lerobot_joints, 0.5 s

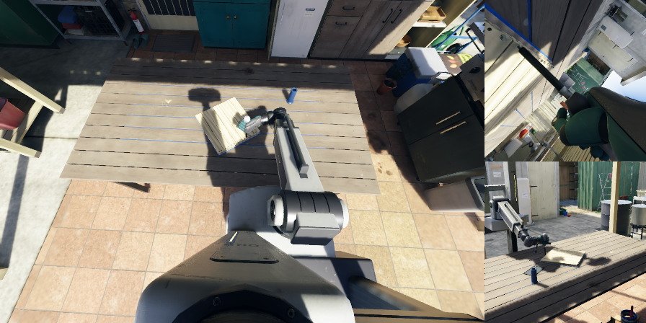R joints 0 64 59 77 -95 146, 529 221 148, 46 89 -6, -88 44 -19, 0, tips 35 65 102, 18 32 74, 5 29 74, -8 26 68, -20 28 68. Torso joints 690. Base. Camera 10 173 884, 36 1 -93, 3 -100 0
{"j1.pos": 0.5, "j2.pos": 64.2, "j3.pos": 58.9, "j4.pos": 77.4, "j5.pos": -95.2, "j6.pos": 146.1, "grip.pos": 0, "thumb_x.pos": 35.2, "thumb_y.pos": 65.4, "thumb_z.pos": 101.6, "index_x.pos": 18.3, "index_y.pos": 31.9, "index_z.pos": 74.4, "middle_x.pos": 5.1, "middle_y.pos": 29.1, "middle_z.pos": 73.9, "ring_x.pos": -8.3, "ring_y.pos": 26.0, "ring_z.pos": 68.3, "little_x.pos": -19.6, "little_y.pos": 27.5, "little_z.pos": 67.8, "t1.pos": 690.3, "forward.pos": 0.0, "left.pos": 0.0, "turn_left.pos": 0.0}

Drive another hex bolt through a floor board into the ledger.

{"j1.pos": 0.3, "j2.pos": 63.8, "j3.pos": 61.6, "j4.pos": 77.3, "j5.pos": -94.9, "j6.pos": 146.0, "grip.pos": 0, "thumb_x.pos": 34.0, "thumb_y.pos": 68.0, "thumb_z.pos": 100.3, "index_x.pos": 19.6, "index_y.pos": 31.8, "index_z.pos": 74.0, "middle_x.pos": 5.2, "middle_y.pos": 29.1, "middle_z.pos": 73.8, "ring_x.pos": -8.9, "ring_y.pos": 27.3, "ring_z.pos": 56.3, "little_x.pos": -18.5, "little_y.pos": 28.6, "little_z.pos": 49.0, "t1.pos": 690.1, "forward.pos": 0.1, "left.pos": 0.1, "turn_left.pos": 0.0}
